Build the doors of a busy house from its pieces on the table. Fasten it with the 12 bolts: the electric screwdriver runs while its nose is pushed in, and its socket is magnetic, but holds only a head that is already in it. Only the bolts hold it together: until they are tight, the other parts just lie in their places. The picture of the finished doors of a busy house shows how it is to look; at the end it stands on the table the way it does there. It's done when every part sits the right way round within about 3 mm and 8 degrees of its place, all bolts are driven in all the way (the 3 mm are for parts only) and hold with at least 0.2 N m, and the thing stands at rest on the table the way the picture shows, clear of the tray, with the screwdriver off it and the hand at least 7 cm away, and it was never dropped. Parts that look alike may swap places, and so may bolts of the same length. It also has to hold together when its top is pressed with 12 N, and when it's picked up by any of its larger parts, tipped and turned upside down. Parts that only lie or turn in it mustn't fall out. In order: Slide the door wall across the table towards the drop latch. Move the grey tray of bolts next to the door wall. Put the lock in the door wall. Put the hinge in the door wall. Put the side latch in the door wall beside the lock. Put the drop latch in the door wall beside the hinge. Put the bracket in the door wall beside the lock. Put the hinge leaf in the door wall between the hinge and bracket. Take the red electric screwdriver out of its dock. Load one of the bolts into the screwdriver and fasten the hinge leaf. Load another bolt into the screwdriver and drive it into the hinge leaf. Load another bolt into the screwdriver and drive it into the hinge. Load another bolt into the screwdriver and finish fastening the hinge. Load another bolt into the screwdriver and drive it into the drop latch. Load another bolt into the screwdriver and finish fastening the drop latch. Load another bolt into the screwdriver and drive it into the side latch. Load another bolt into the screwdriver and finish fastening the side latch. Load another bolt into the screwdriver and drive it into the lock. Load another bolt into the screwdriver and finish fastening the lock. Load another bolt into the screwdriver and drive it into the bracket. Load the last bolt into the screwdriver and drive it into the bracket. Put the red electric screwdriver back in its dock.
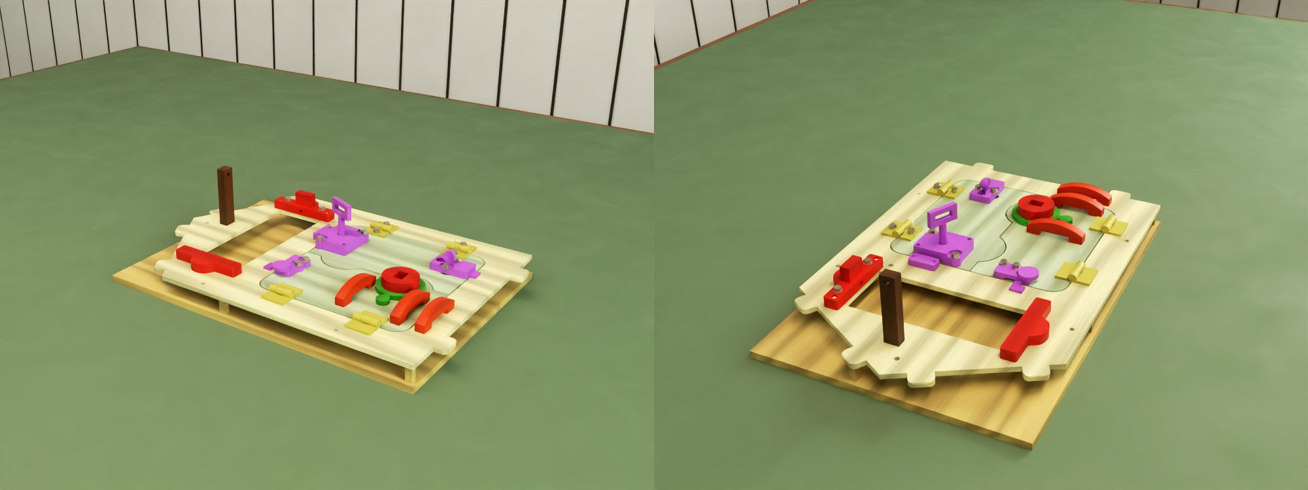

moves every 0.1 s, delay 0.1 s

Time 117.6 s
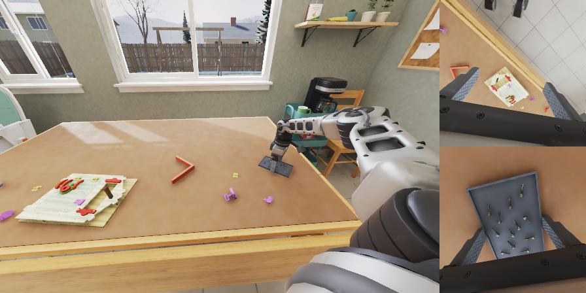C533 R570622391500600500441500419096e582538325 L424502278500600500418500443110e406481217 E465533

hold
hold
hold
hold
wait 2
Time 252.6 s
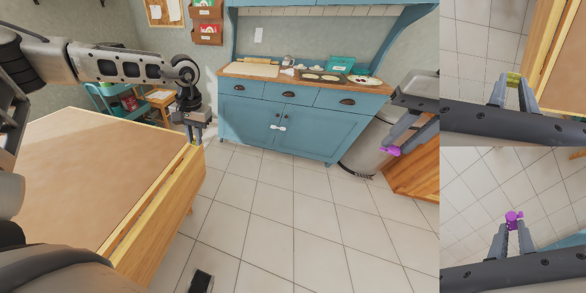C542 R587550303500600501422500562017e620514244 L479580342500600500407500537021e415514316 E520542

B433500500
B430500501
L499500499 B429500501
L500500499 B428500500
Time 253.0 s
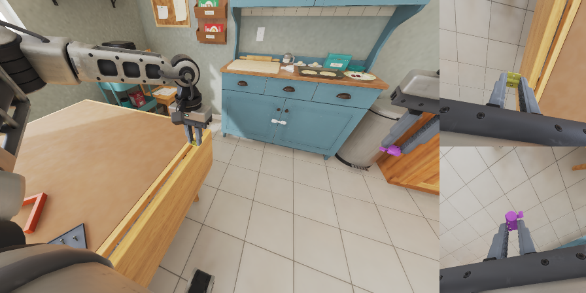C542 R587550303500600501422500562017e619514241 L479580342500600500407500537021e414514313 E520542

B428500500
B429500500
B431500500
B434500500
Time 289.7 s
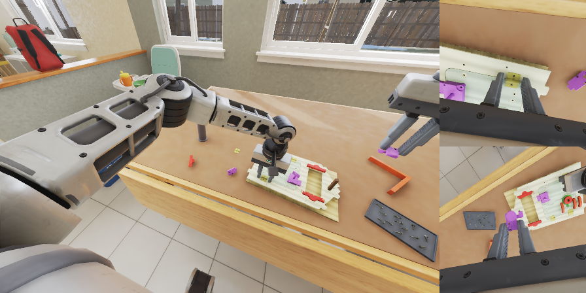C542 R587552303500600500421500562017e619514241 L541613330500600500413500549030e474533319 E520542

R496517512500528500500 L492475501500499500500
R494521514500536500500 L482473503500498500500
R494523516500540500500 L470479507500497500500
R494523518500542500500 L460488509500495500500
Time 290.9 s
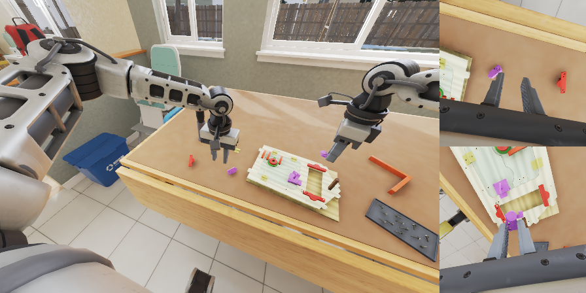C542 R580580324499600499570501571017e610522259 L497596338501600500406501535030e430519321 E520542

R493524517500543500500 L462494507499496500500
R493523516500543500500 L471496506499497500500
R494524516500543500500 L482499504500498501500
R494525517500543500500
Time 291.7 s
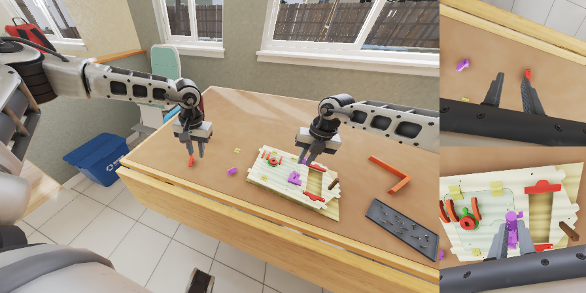C542 R575602339499600500591501458017e598533271 L479593342500600500404500528030e415519315 E520542

R499515501
R499506500
hold
hold
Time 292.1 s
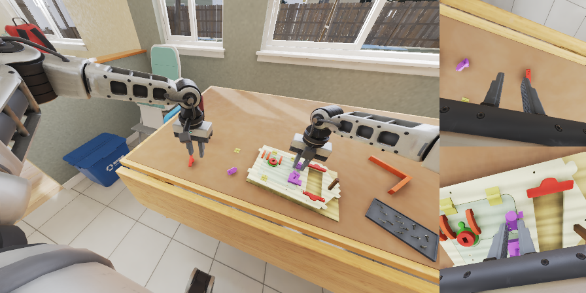C542 R574609340499600500588501452017e596537273 L479593342500600500404500528030e415519315 E520542

hold
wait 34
R500503500
R500506500
R501507500e498500502
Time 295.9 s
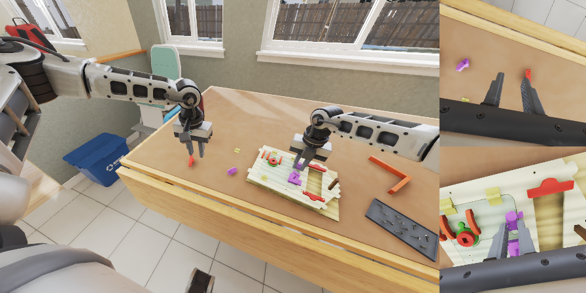C542 R574610340499600500588501452017e596537273 L479593342500600500404500528030e415519315 E520542

R501506500
R501504501
R500504500
hold
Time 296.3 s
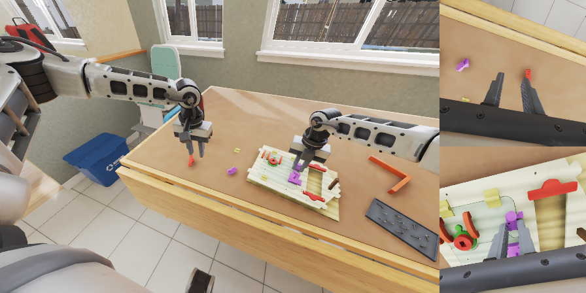C542 R574612340499600501588501452017e595537273 L479593342500600500404500528030e415519315 E520542

hold
hold
L500500500
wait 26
R501502499
hold
R501503499
R501504499
hold
hold
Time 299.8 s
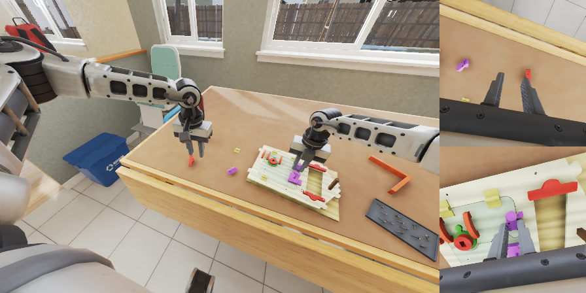C542 R574612340499600501588501452017e595537273 L479593342500600500404500528030e415519315 E520542

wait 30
R501502499
R501501498
R501502499
R501502500
hold
hold
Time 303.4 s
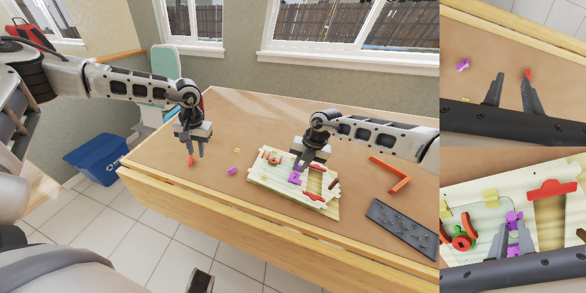C542 R575612340499600501588501452017e595537273 L479593342500600500404500528030e415519315 E520542

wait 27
R500501500500501500514
R500501500500501500509
R500501500
hold
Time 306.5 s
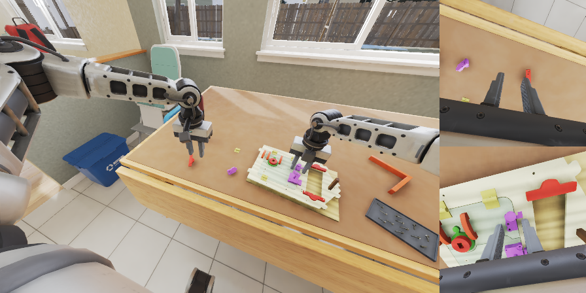C542 R575612340499600500587501451030e595537273 L479593342500600500404500528030e415519315 E520542

hold
hold
hold
hold
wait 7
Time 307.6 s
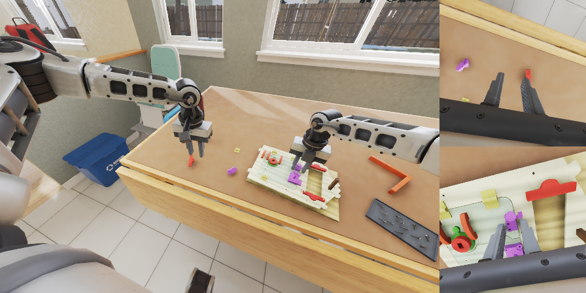C542 R575612340499600501587501451026e595537273 L479593342500600500404500528030e415519315 E520542

hold
hold
hold
hold
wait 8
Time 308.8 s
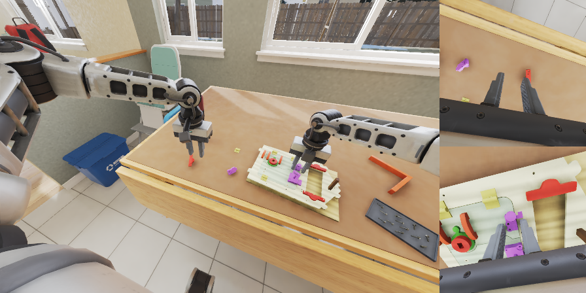C542 R575612340499600501587501451026e595537273 L479593342500600500404500528030e415519315 E520542

hold
hold
hold
hold
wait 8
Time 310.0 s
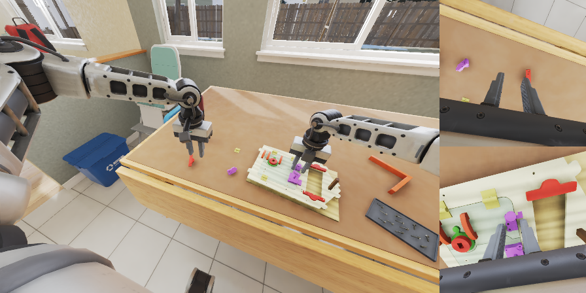C542 R575612340499600501587501451026e595537273 L479593342500600500404500528030e415519315 E520542

hold
hold
hold
hold
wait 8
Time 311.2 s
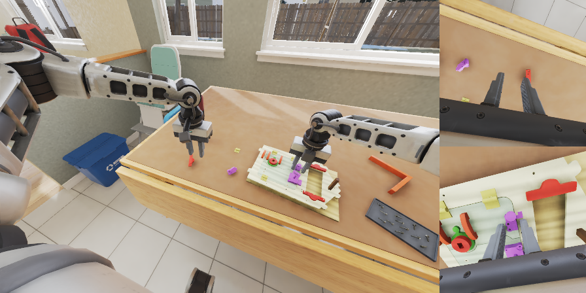C542 R575612340499600501587501451026e595537273 L479593342500600500404500528030e415519315 E520542

hold
hold
hold
hold
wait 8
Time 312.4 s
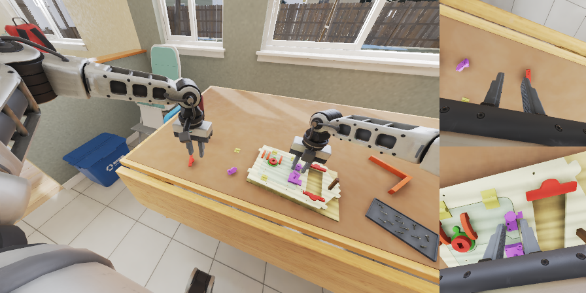C542 R575612340499600501587501451026e595537273 L479593342500600500404500528030e415519315 E520542

hold
hold
hold
hold
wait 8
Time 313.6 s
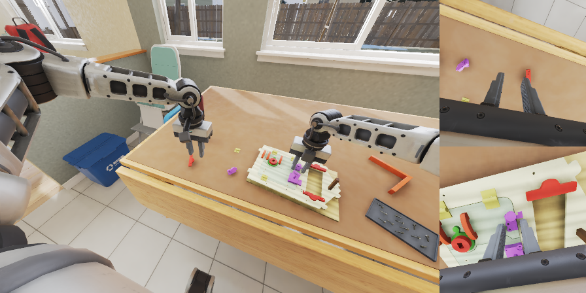C542 R575612340499600501587501451026e595537273 L479593342500600500404500528030e415519315 E520542

hold
hold
hold
hold
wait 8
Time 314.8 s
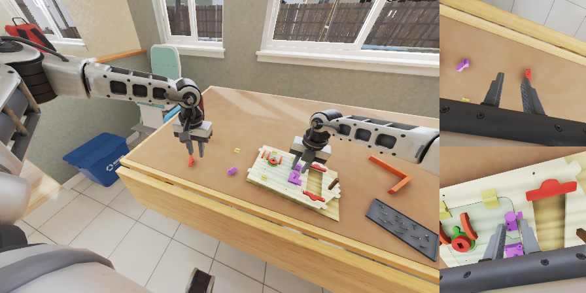C542 R575612340499600501587501451026e595537273 L479593342500600500404500528030e415519315 E520542

hold
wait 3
R500494500 L505502500500496500504
R500483500 L514505500500490500500
R503473496500499500500 L524509501500483500510
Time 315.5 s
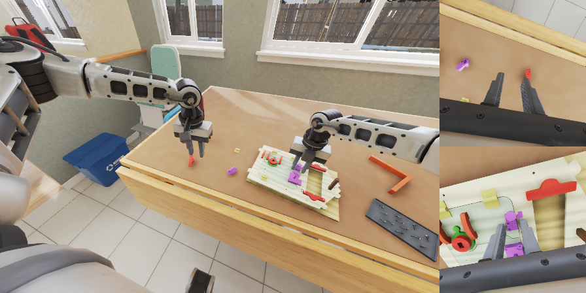C542 R575612340499600500587501451026e596537273 L480593342500600500403500526030e416519315 E520542

R505468488500498500500 L531511501500477500500
R508467477500496500500 L536513501500473500508e535501512
R510468468500495500500 L539514500500471500500
R512474461499494500500 L538514500500472500506
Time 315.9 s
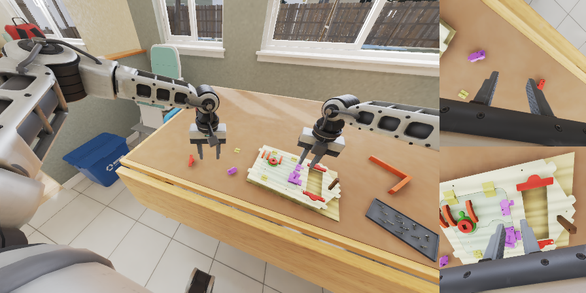C542 R577599334499600501589501454026e602529268 L493598342500600500400500494048e428520320 E520542

R514482457499493500500 L536513500501474499500
R515492455499493500500 L530511500501477499503
R515502456499493500500 L523509500500482500500
R513508462499494500500 L515506501500489500500
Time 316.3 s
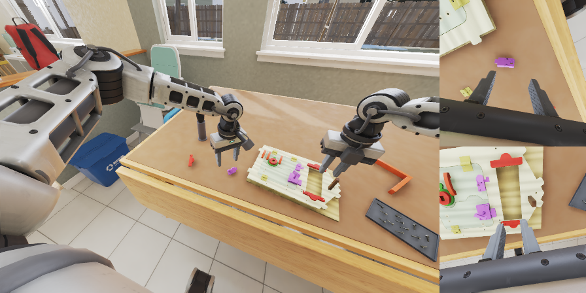C542 R582590317500600501593501463026e615524252 L508604342500600500410500456057e443523323 E520542

R510508471499495500500
R507505482 L501500500
hold
hold
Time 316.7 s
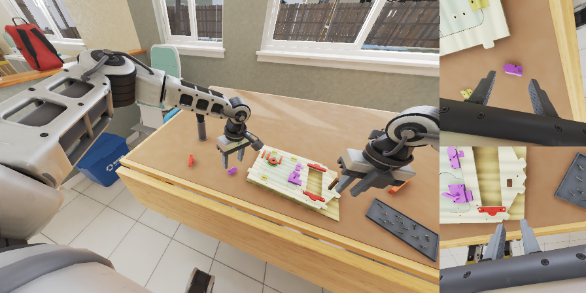C542 R587593304500600500595500470026e621525241 L512605342500600500415500447057e447524323 E520542

hold
R500500499500499500500
hold
R500500500500500500500
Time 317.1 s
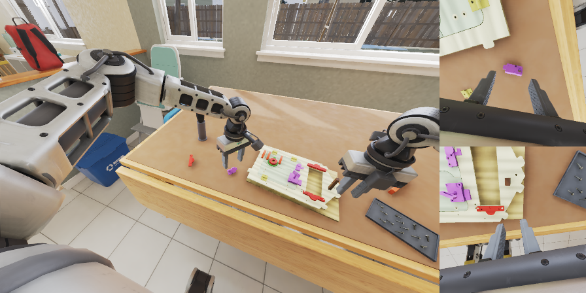C542 R587593303500600500595500470026e621525241 L512605342500600500415500447057e447524323 E520542

hold
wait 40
L500500500500499500503
L500505500
L500512501501500501495
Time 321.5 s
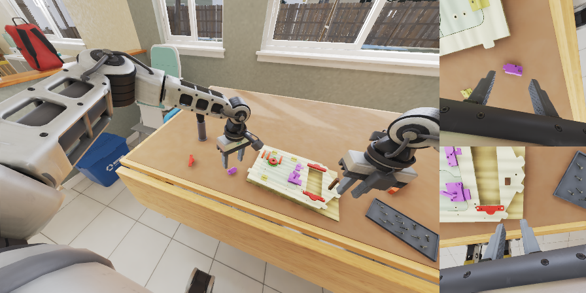C542 R587593303500600500595500470026e621525241 L512605342500600500415500447060e447524323 E520542

L500516501
L501517501501500501500
L500516500501500501500
L500514500
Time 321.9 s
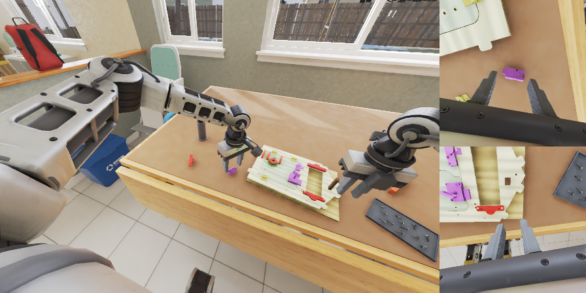C542 R587593303500600500595500470026e621525241 L512612342499600501415499447053e449527324 E520542

L500512500
L500511501
L499508501e503501500
hold
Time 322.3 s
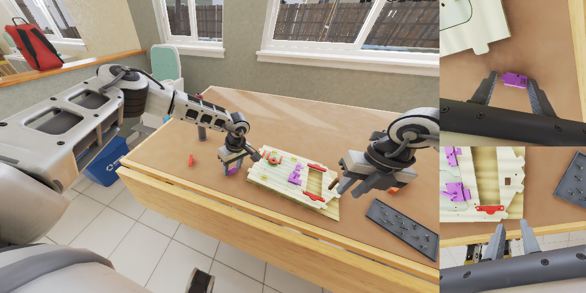C542 R587593303500600500595500470026e621526241 L512617342498600501415499447053e450530324 E520542

hold
L500500500501500500460
L500500500500500500460
R500500500 L500499500500500500460
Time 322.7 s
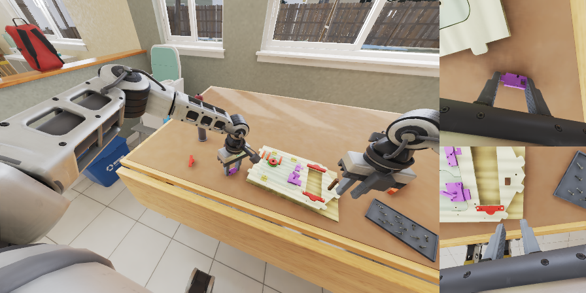C542 R587594303500600500595500470026e621526241 L512618343498600502415500447040e451530324 E520542

L500500500500500500490
L500500500500500500490
L500500500500500500490
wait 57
R499498501501500500505 L500498500
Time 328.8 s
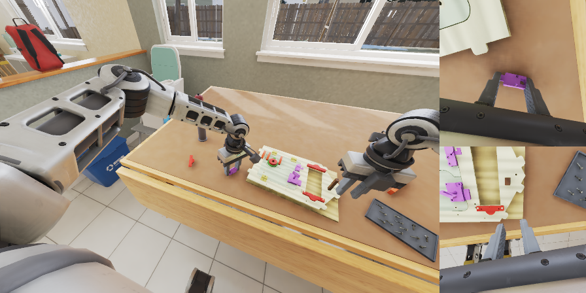C542 R587594303500600500595500470026e621526241 L512618343499600502415500447040e451530324 E520542

R492491505504500502500 L500489500
R484481510508500505500 L500479499499498499500
R476472514512501508500 L505472497495489497500
R471466517515501509503 L510470495490479494500
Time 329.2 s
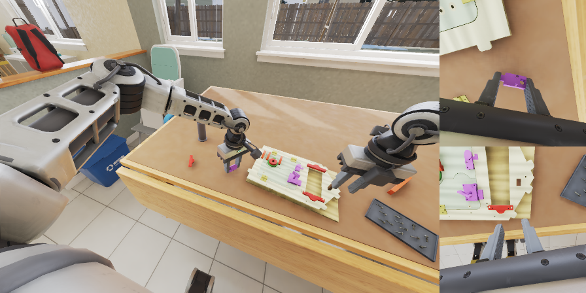C542 R583588306495600508595508470031e621525240 L512612342500600500417500444040e450528324 E520542

R468464518517501509500 L514475494486471491500
R467463517517500510503e500491495 L516480494484466489500
R467463517516500510500 L517482494483464489500e487503500
R468463518516501510503e498494501 L517482494482463489500
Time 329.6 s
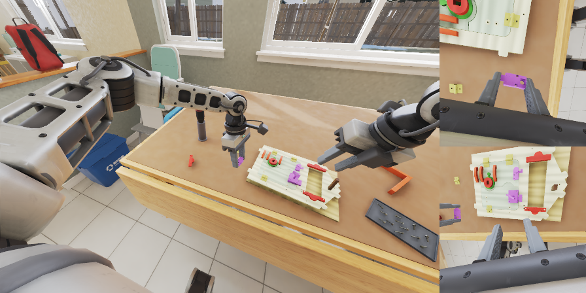C542 R569572314481593533592528474037e622521238 L518601340517597483450494414040e445526324 E520542

R468463519516501510500 L518482494480464491500e487504499
R470466518515500509500 L517482493478465492500
R475469515513500507500 L518478494476467494500
R482479510510500506500 L517482492472469495500
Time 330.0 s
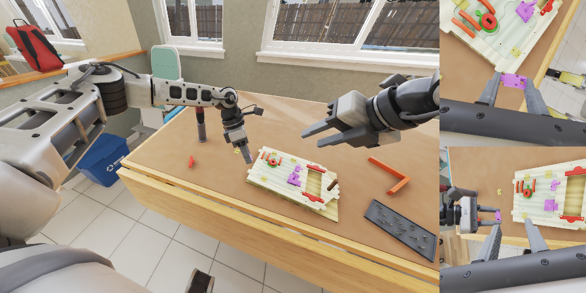C542 R554556322469578554587547482040e621518240 L527593336545584469503463407040e439530323 E520542

R491488506 L518480494470470496500
R498496502502500501505 L517479495469472497500
L517478496467474498500
R500501500500500500497 L517479495466476499500
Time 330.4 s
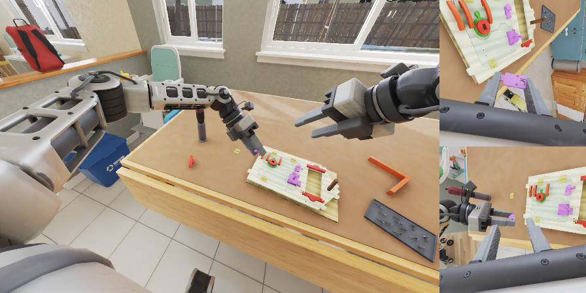C542 R552553324467574558585550485045e620518240 L534584334565563457535426443040e437534323 E520542

R500501500 L517479495465478500500e501507500
L516479495463481501500
L515478495461484502500
L514478495460487503500
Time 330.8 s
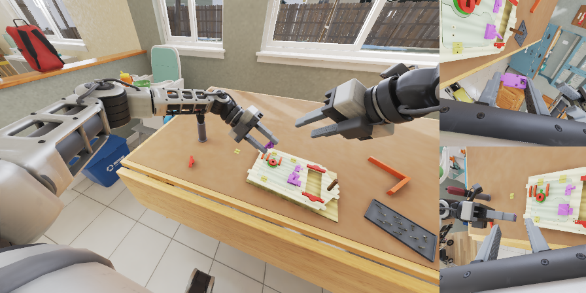C542 R552553324467574558585550485042e620518240 L540576332577541451545411495040e438537323 E520542

L515477496460489503500
L515478496460491502500
L514479497461492502500
L513481497464493502500
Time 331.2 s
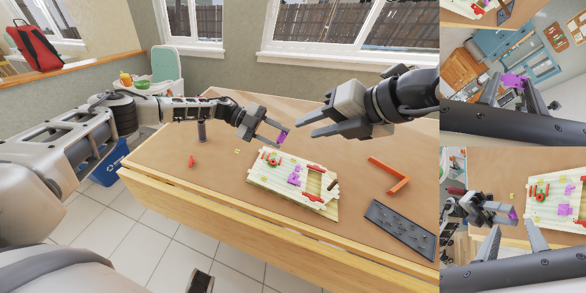C542 R552553324467574558585550485042e620518240 L547566331584512447544428553040e441542323 E520542

L510485498472495501500e501507500
L507490499480496501500
L503494500489498501500
hold
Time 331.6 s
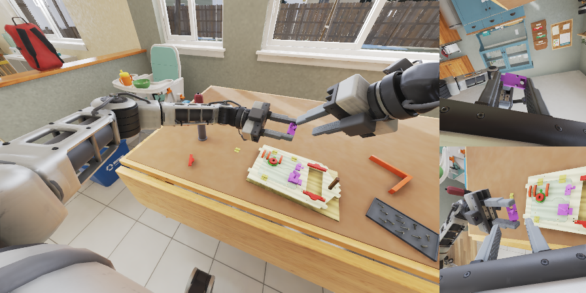C542 R552551324467574558585550485042e620518240 L551558330587494452541455579040e441544323 E520542

L500500500
hold
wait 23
R500500500500500500492
R499504502
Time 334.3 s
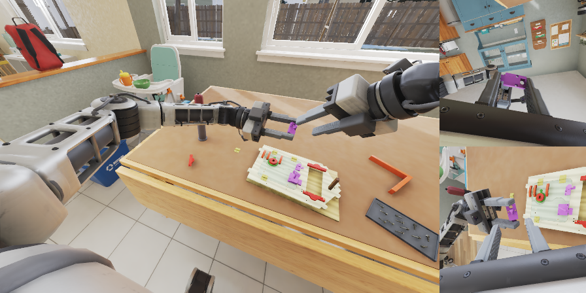C542 R552551324467574558585550485042e620518240 L551558330587494452541455580040e441544323 E520542

R496509507500500501489
R495512510500500502500
R495512509
R496511507
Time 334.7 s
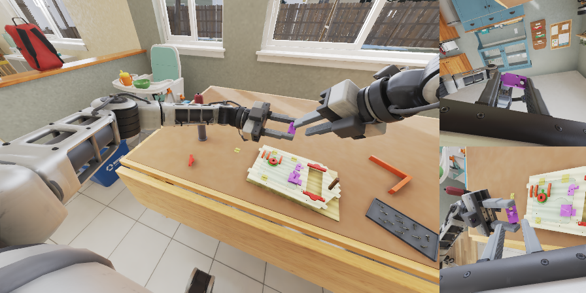C542 R550554326466574558585551485030e619519242 L551558330587494452541455580040e441544323 E520542

R496509507
R496508506
R497507506
R498505505
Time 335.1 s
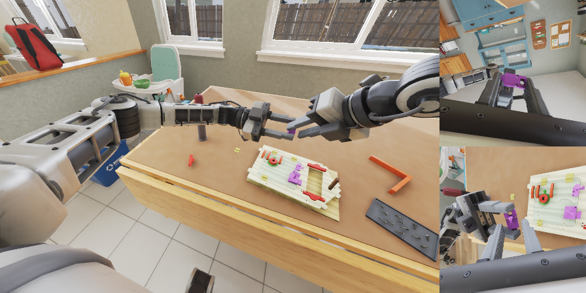C542 R548559329466574558584551485030e618521246 L551558330587494452541455580040e441544323 E520542

hold
hold
R500500499500499500470
hold
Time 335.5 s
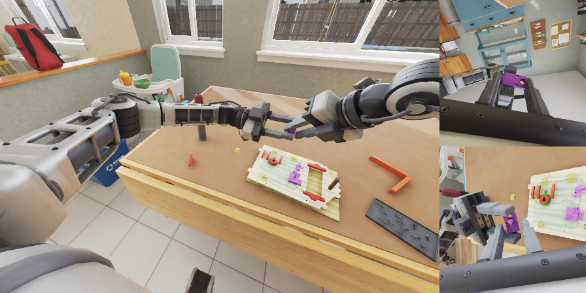C542 R548560331466574558584552485030e618521247 L551558330587494452541455580040e441544323 E520542

hold
hold
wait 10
L500500500500500500515
L500500500500500500508
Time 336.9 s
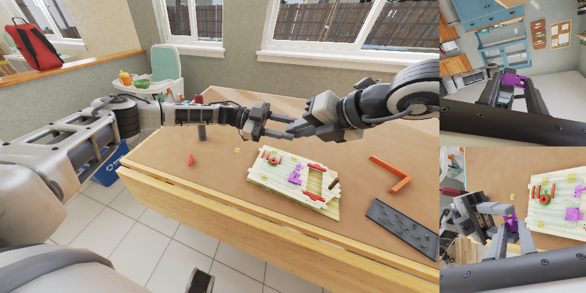C542 R548560330465574558584551485019e618521247 L551558330587494452541455580040e441544323 E520542

hold
hold
L497500501
L492501504
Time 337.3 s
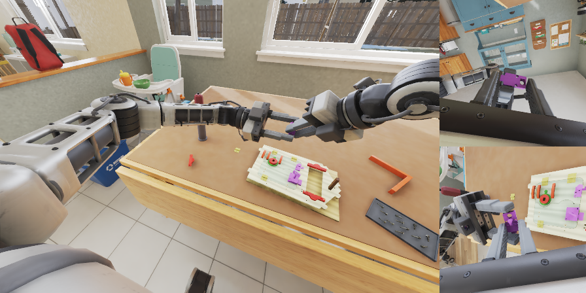C542 R548560330465574558584551485019e618521247 L551558330587494452541455580048e441544323 E520542

L486501507
L483502509
L483502509
L486501508
